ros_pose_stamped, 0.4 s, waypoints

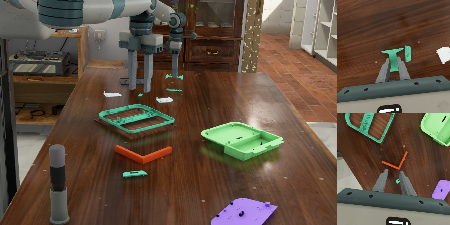R 454 -330 231, 0 0 -100, 87 -50 0, 40. L 600 464 61, 1 0 -100, -12 -99 0, 24. Base. Camera 487 -1757 654, 4 94 -33, 100 -3 4
right_pose: {position: {x: 0.4541, y: -0.3299, z: 0.2313}, orientation: {x: -0.866, y: -0.501, z: -0.002, w: 0.002}}
right_gripper: {position: 0.0398}
left_pose: {position: {x: 0.6001, y: 0.4636, z: 0.0612}, orientation: {x: -0.998, y: 0.060, z: -0.005, w: 0.000}}
left_gripper: {position: 0.0235}
base: {forward: 0.0000, left: 0.0000, turn_left: 0.000}

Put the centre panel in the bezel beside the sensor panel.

right_pose: {position: {x: 0.4543, y: -0.3298, z: 0.2311}, orientation: {x: -0.866, y: -0.501, z: -0.002, w: 0.002}}
left_pose: {position: {x: 0.5296, y: 0.3061, z: 0.0690}, orientation: {x: -0.997, y: -0.082, z: -0.001, w: -0.003}}
left_gripper: {position: 0.0160}
base: {forward: 0.0001, left: -0.0001, turn_left: 0.000}
